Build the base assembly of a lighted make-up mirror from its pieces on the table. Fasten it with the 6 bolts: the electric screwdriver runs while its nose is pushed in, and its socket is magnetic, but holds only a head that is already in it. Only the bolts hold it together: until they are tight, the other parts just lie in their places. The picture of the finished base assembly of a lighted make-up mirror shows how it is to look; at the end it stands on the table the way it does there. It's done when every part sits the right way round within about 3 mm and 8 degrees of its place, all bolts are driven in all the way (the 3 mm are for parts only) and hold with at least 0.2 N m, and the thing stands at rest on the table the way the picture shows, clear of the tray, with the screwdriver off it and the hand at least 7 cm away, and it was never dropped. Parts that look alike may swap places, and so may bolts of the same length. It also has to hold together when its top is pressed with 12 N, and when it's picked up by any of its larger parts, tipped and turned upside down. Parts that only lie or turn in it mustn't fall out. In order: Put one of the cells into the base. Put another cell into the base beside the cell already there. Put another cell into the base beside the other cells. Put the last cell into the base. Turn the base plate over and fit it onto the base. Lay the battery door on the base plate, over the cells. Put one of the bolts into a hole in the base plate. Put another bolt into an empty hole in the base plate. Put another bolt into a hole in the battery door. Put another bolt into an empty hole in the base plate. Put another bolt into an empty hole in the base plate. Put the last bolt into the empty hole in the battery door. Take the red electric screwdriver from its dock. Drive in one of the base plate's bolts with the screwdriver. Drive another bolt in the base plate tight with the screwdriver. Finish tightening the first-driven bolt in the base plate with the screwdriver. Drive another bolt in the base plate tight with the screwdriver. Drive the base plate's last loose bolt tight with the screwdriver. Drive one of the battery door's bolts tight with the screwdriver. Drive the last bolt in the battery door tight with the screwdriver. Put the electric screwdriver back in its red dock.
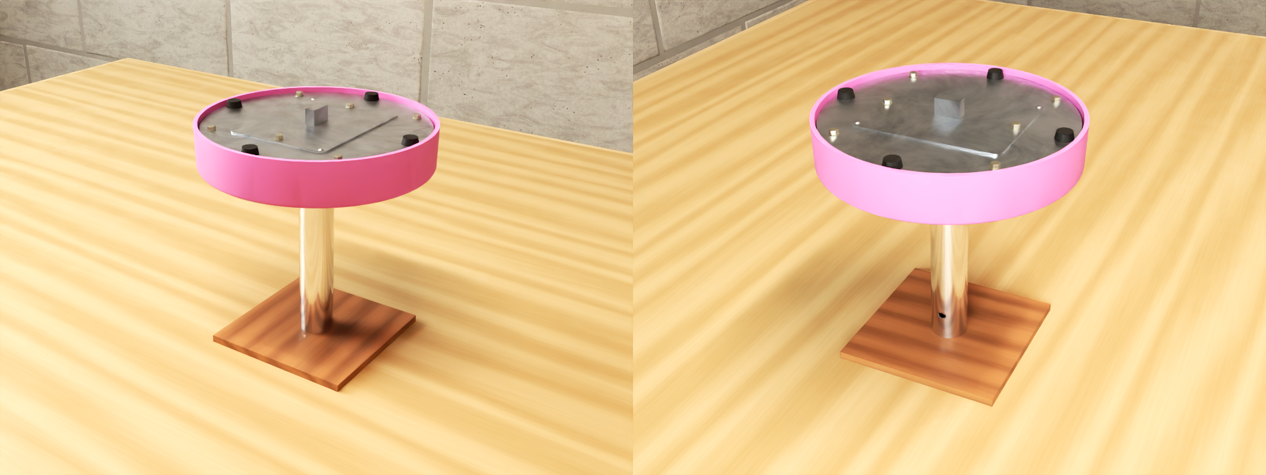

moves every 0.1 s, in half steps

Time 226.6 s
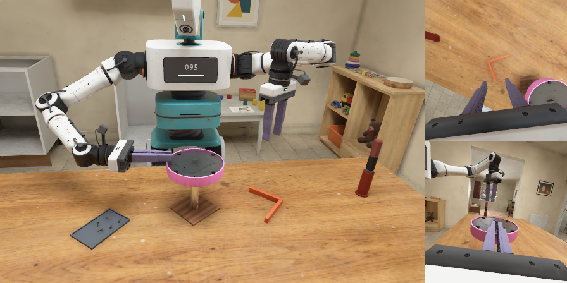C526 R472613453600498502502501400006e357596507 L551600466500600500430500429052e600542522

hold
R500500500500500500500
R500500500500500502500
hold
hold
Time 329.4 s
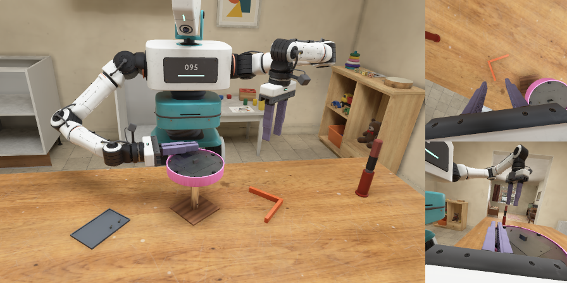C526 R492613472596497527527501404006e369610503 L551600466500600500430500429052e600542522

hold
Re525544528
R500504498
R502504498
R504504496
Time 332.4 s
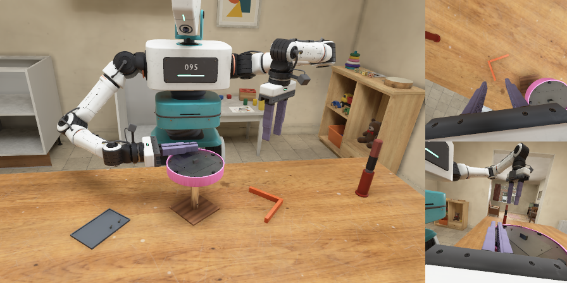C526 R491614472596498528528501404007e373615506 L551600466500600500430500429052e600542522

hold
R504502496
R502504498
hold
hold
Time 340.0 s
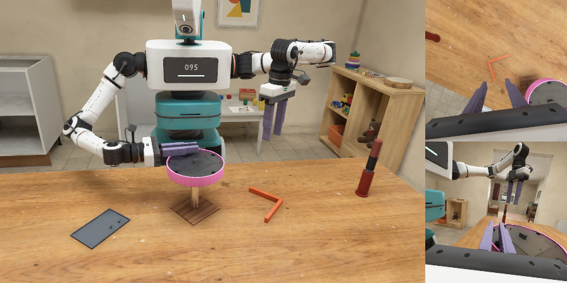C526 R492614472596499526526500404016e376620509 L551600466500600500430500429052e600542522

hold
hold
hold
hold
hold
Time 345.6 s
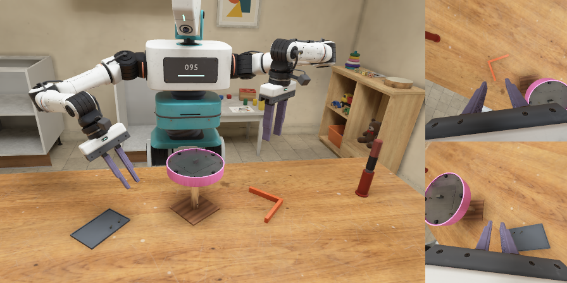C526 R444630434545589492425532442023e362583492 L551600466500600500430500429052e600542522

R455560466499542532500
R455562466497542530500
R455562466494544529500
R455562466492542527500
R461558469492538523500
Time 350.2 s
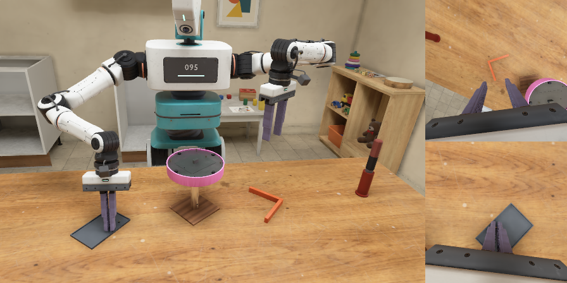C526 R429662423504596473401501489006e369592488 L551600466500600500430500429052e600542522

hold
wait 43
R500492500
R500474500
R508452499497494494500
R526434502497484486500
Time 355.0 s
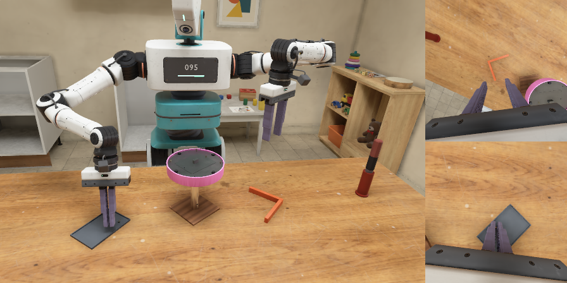C526 R429657423506596472401502488006e368590489 L551600466500600500430500429052e600542522

R545430504496474480500
R557434507492464475500
R563440509489460471500
R565442508485460471500
R567444508483462469500e481490516
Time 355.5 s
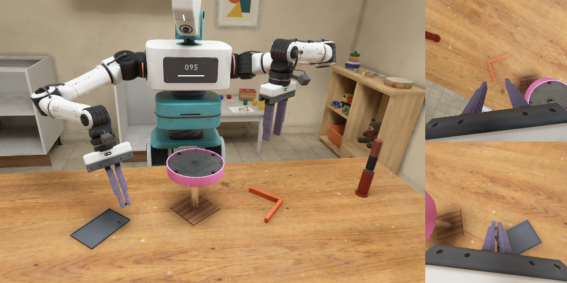C526 R444639425536589471413521456006e363586492 L551600466500600500430500429052e600542522

R567444510479462470500
R565442508477464470500
R565442508475466470500
R563442507471468470500
R565442508469468471500
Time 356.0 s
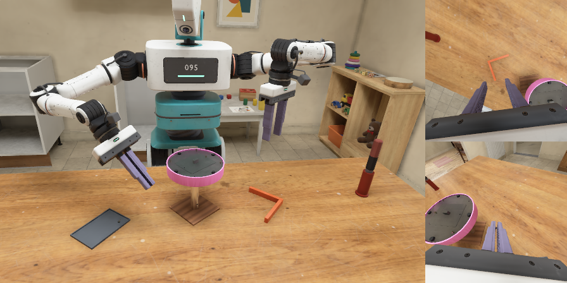C526 R462623427568567471440528425006e360586495 L551600466500600500430500429052e600542522

R565444510467470471500
R565446510465474469500
R565448510465476469500
R565452512463480469500
R565464512461482469500
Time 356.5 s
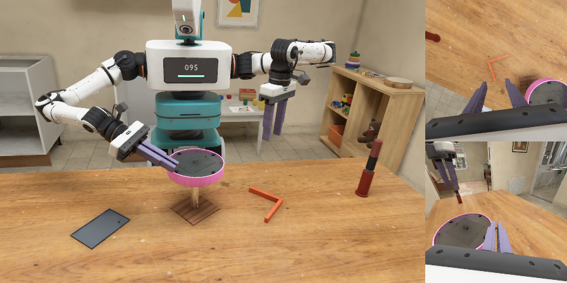C526 R480609430590535474467513406006e363595496 L551600466500600500430500429052e600542522

R567480512461486471500
R559500509468490477500
R539516507479494484500
R518526504489498491500
R506530501
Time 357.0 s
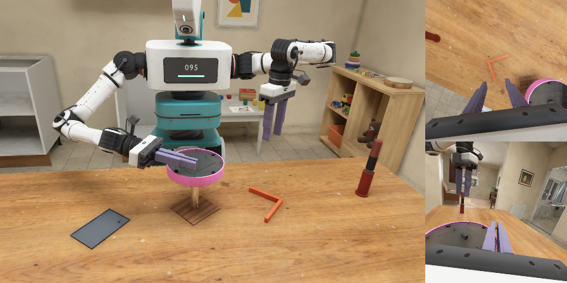C526 R493609432596511476476495403006e373611500 L551600466500600500430500429052e600542522

R502526500498500500500
hold
R500504500
hold
hold
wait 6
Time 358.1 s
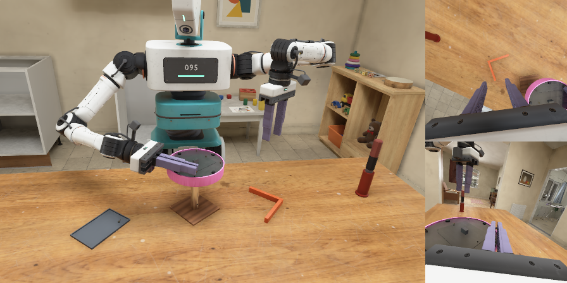C526 R493613432596511476476494403006e374613501 L551600466500600500430500429052e600542522

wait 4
R500502504
R499502506
R499504506
R500506502
hold
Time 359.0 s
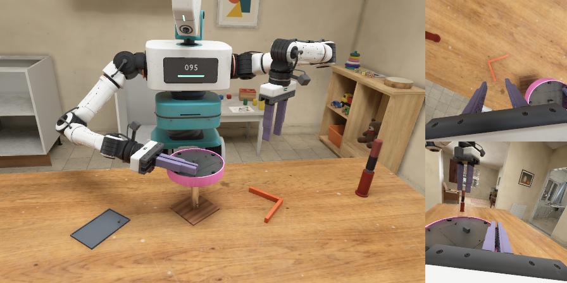C526 R493613433596511476476494403006e374613502 L551600466500600500430500429052e600542522

R500504500
R500504500
R500504500
R500506500
hold
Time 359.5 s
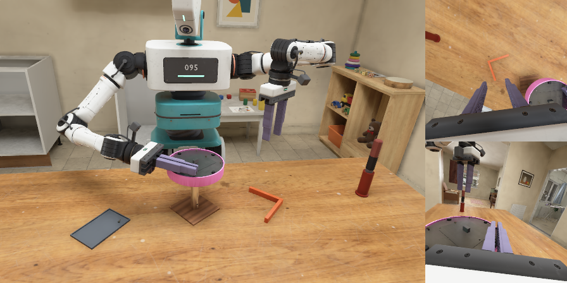C526 R493614433596510476476494403006e374614502 L551600466500600500430500429052e600542522

R500508500
R500510500
R500512500
R500500500
hold
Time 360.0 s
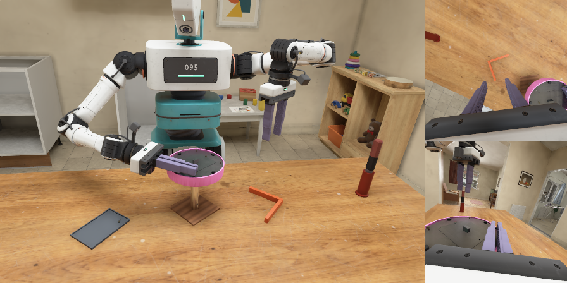C526 R493614433596510476476494403006e374614502 L551600466500600500430500429052e600542522

hold
hold
hold
hold
R500502500
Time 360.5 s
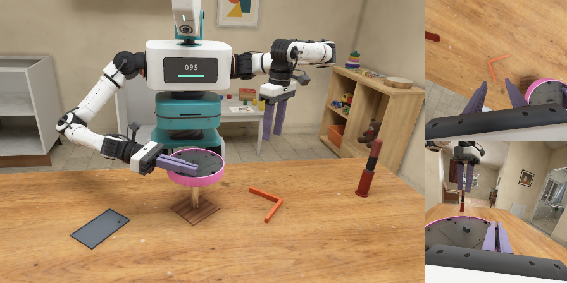C526 R493614433596511476476494403006e374614502 L551600466500600500430500429052e600542522

hold
R502504498
hold
R502504498
hold
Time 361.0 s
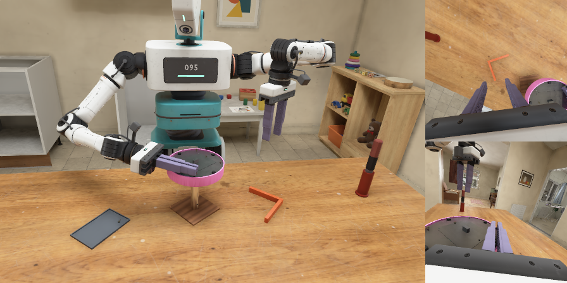C526 R493614433596510476476494403006e375614502 L551600466500600500430500429052e600542522

R502506500
hold
R500504502
hold
R500506502
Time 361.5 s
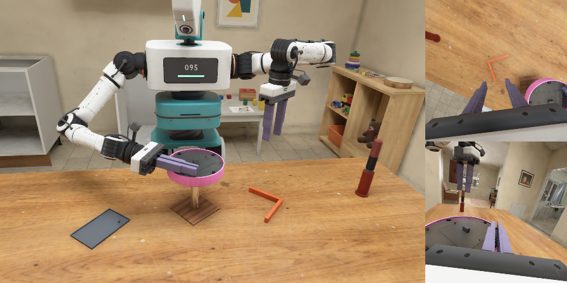C526 R493614433596510476476494403006e375614502 L551600466500600500430500429052e600542522

R498506502
R498504502
R498504500
R498504498
hold
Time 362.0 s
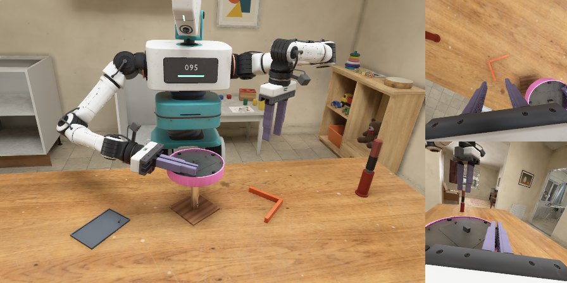C526 R493614433597510476476494403006e374614502 L551600466500600500430500429052e600542522

R498504498
R500502498
R502500498
hold
R502502498
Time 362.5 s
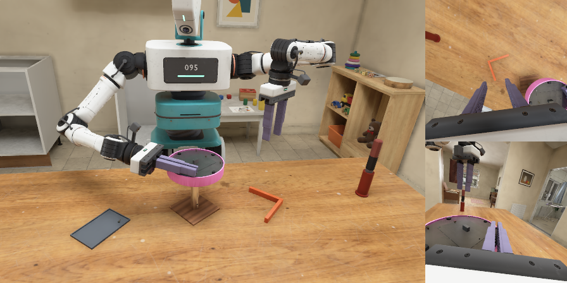C526 R493614433596511476476494403006e375614502 L551600466500600500430500429052e600542522

R502504500
hold
hold
R502500502
hold
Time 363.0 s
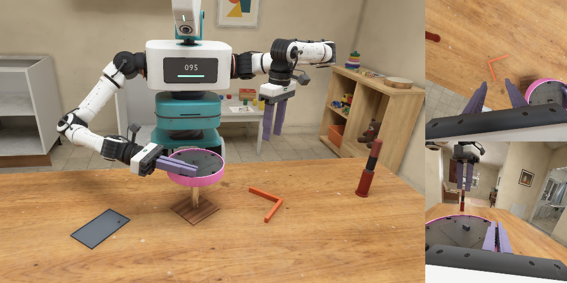C526 R493615433596511476476494403006e375614502 L551600466500600500430500429052e600542522

hold
Re506508503
R502502500
hold
hold
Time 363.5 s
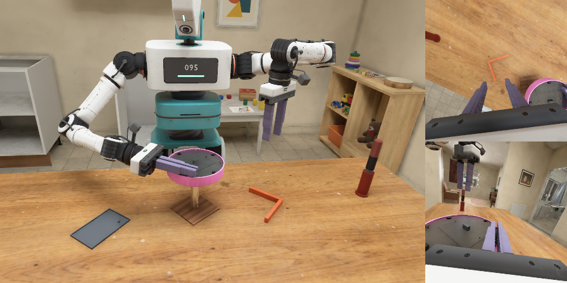C526 R493615433596511476476494403006e375615503 L551600466500600500430500429052e600542522

R502502500
hold
hold
hold
R502502500500500500515
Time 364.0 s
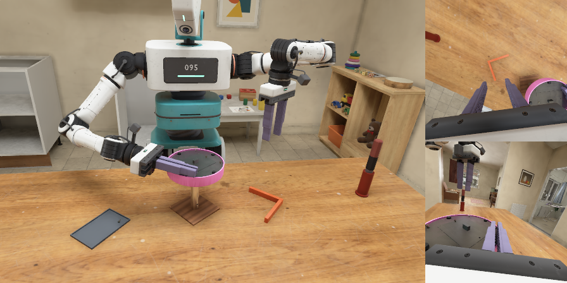C526 R493615433596511476476494403006e375615503 L551600466500600500430500429052e600542522

R502500500500500500509
hold
R499500494
hold
hold
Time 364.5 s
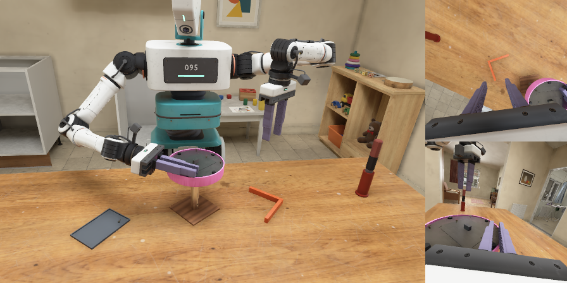C526 R493615434597511476477494403015e375615503 L551600466500600500430500429052e600542522

hold
hold
hold
hold
hold
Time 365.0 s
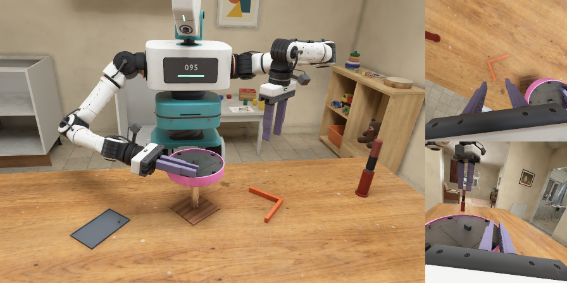C526 R493615434597511476477494403015e375615503 L551600466500600500430500429052e600542522

hold
hold
hold
hold
hold
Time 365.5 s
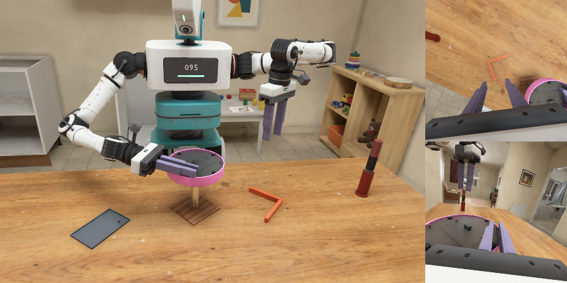C526 R493615434597511476477494403015e375615503 L551600466500600500430500429052e600542522

hold
hold
hold
hold
hold
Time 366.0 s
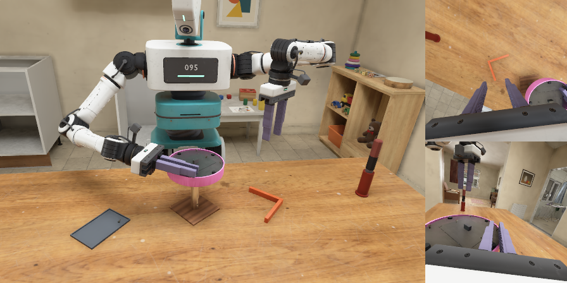C526 R493615434597511476477494403015e375615503 L551600466500600500430500429052e600542522

hold
hold
hold
hold
hold
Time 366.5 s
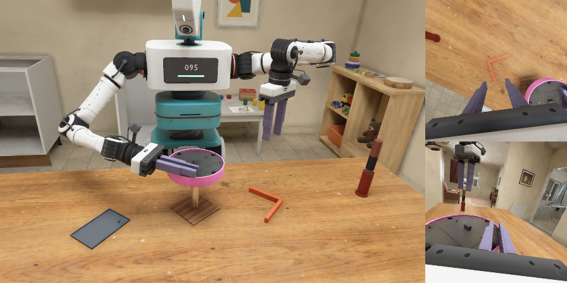C526 R493615434597511476477494403015e375615503 L551600466500600500430500429052e600542522

hold
hold
hold
hold
hold
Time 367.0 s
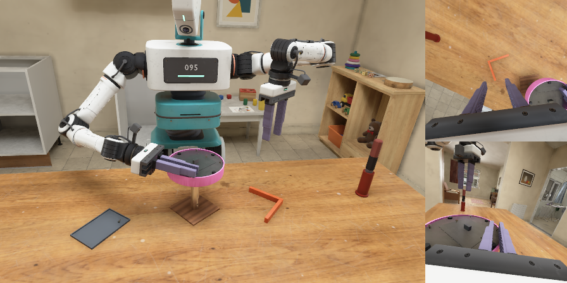C526 R493615434597511476477494403015e375615503 L551600466500600500430500429052e600542522

hold
hold
hold
hold
hold
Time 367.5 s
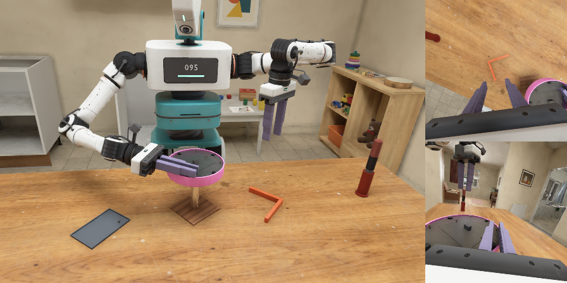C526 R493615434597511476477494403015e375615503 L551600466500600500430500429052e600542522

hold
hold
hold
hold
hold
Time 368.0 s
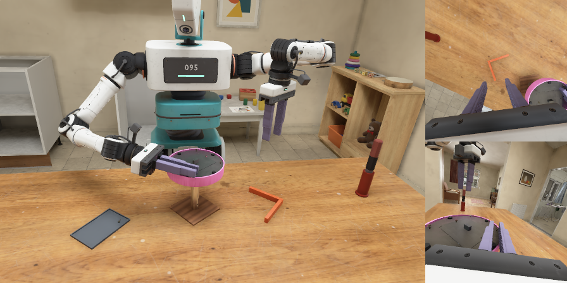C526 R493615434597511476477494403015e375615503 L551600466500600500430500429052e600542522

hold
hold
hold
hold
hold
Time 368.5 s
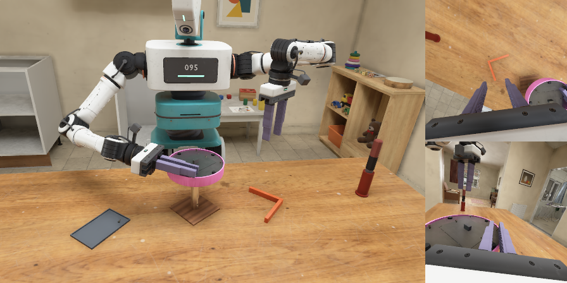C526 R493615434597511476477494403015e375615503 L551600466500600500430500429052e600542522

hold
hold
hold
hold
hold
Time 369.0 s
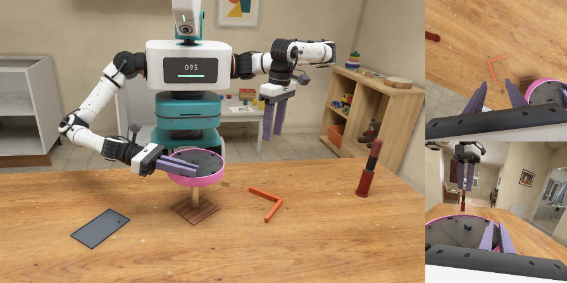C526 R493615434597511476477494403015e375615503 L551600466500600500430500429052e600542522

hold
hold
hold
hold
hold
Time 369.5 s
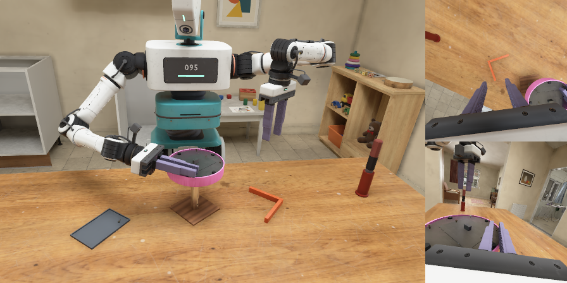C526 R493615434597511476477494403015e375615503 L551600466500600500430500429052e600542522

hold
hold
hold
hold
hold
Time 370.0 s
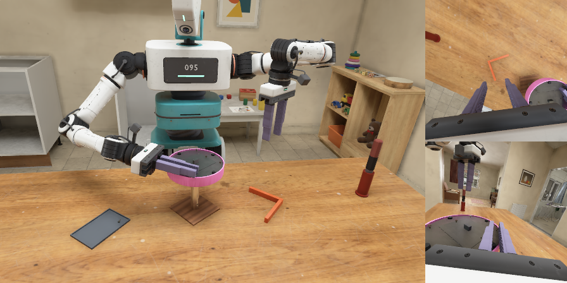C526 R493615434597511476477494403015e375615503 L551600466500600500430500429052e600542522

hold
hold
hold
R492488497
R482472498502502502507
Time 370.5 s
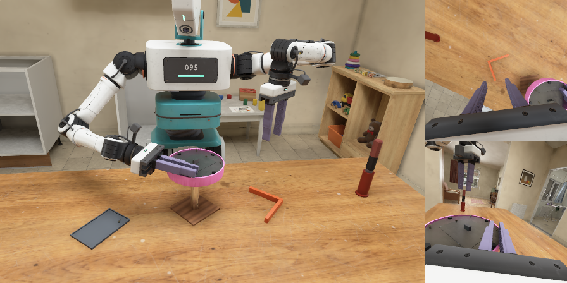C526 R493614433596511476477494403015e375615503 L551600466500600500430500429052e600542522

R460468500515504509500
R436478500528508520500
R423492497536512525500
R423504495541516529500
R425512493541518529500
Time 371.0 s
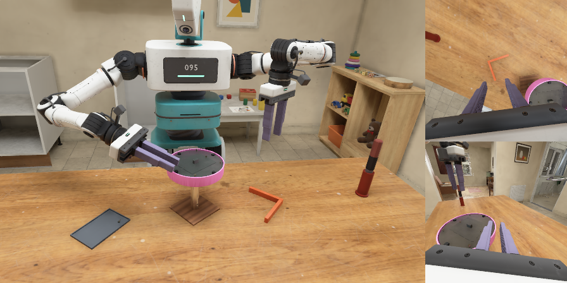C526 R476610433590534473467514407022e360595501 L551600466500600500430500429052e600542522

R425514493541522529500
R427520494539526529500
R431524494537528529500
R437532493535530527500
R439538493533532527500
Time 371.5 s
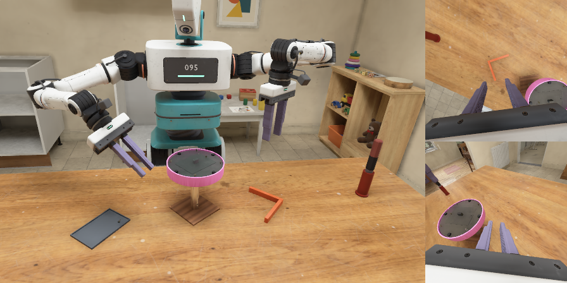C526 R457616431569566471440532427022e355583500 L551600466500600500430500429052e600542522

R445544493529534530500
R449550494527538530500
R455556496525540528500
R460562498521540528500
R462568497519540528500
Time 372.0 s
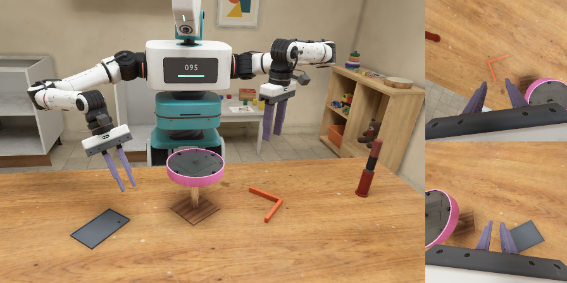C526 R443630430538588471411525461022e360583495 L551600466500600500430500429052e600542522

R464572499515542529500
R466574499511542529500
R466572499508542527500
R474566498506534522500
R484560499503520514500
